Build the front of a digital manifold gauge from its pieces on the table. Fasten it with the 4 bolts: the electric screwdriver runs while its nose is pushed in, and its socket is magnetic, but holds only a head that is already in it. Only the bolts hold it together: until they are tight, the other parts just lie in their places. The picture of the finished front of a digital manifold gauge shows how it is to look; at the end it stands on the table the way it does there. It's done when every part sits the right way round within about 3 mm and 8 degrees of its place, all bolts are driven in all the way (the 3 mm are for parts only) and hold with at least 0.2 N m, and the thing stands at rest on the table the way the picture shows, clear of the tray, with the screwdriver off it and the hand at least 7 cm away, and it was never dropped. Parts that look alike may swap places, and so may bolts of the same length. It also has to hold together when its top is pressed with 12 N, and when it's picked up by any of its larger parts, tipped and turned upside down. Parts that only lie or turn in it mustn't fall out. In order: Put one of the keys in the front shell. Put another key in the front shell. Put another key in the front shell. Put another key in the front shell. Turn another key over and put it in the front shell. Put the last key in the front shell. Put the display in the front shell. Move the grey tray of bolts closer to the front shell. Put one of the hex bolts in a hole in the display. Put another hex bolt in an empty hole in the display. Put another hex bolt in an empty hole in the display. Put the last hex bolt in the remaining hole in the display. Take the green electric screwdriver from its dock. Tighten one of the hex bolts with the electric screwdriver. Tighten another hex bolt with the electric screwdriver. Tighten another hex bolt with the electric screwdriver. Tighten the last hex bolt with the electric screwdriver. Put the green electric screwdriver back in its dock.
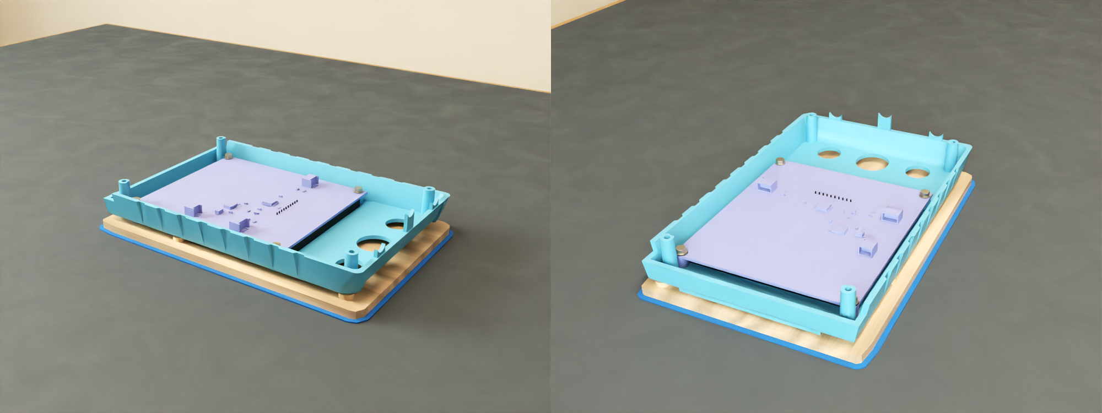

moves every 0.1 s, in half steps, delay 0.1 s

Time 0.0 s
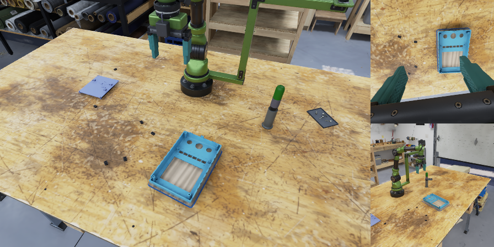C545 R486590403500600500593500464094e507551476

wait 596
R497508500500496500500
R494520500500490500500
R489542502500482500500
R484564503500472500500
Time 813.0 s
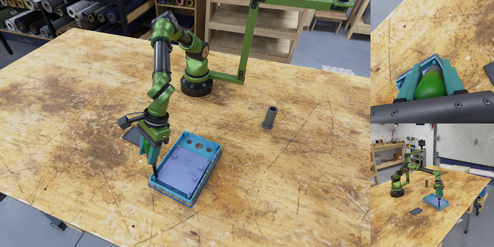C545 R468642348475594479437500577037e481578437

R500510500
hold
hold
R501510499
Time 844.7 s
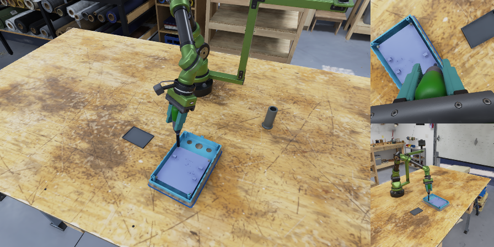C545 R487641381474594479437500577037e490557464

R497494500
R496494498
hold
R499502499
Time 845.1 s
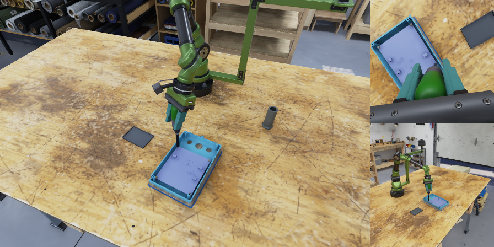C545 R486640381474594479437500577037e490557464

R500506500
R501510501
R501514501
R501514501
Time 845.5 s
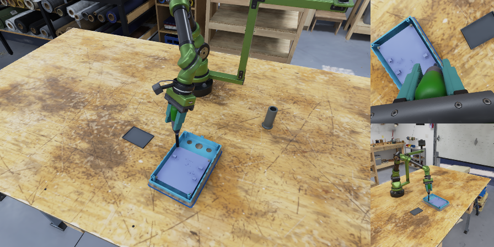C545 R486641381474594479437500577037e490557464

R501512501
R503512500
hold
R500512500
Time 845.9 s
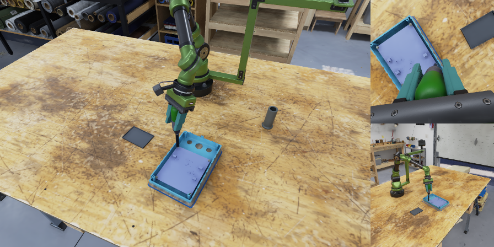C545 R486641381474594480436499577037e490557464

R499514501
hold
hold
hold
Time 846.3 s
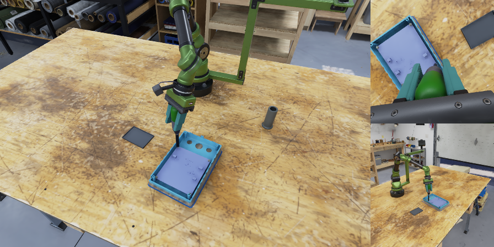C545 R486641381474594479436500577037e490557464

R501514501
R501516501
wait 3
R500518503
hold
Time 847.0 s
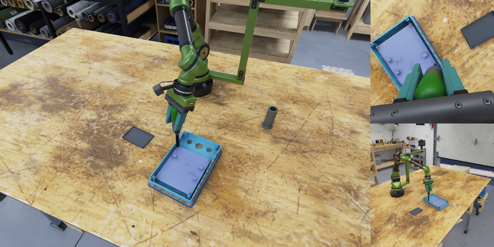C545 R486641381474594479436499577037e490557464

R499520501
hold
R497520500
hold
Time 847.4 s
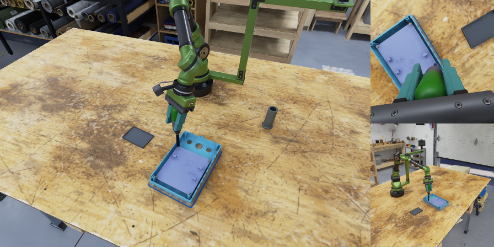C545 R486642381475595480436499577037e490557464

hold
R499522501
hold
R500498500500500500500
R499498501
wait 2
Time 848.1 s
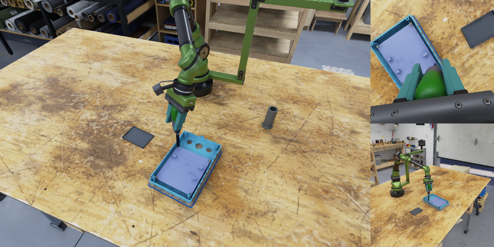C545 R486641381475595480436500577037e490557464

hold
hold
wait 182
R497502500499502501500
R497500500
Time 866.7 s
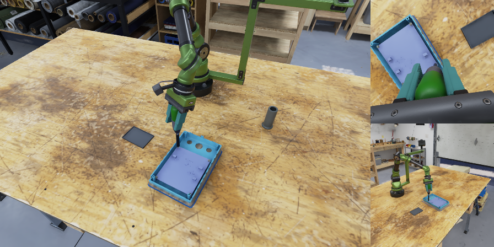C545 R486641381475595480436500577037e490557464

R497496500
R497494500
R499492499
hold
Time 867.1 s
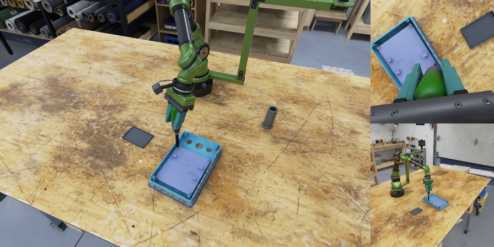C545 R486640381474594479437500578037e490557464

hold
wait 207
R501498501
R504498502
R504496502
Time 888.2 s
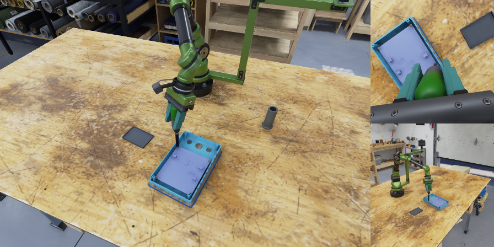C545 R486640381474594479437500578037e491557464

R505496503
R503496503
hold
R500498500
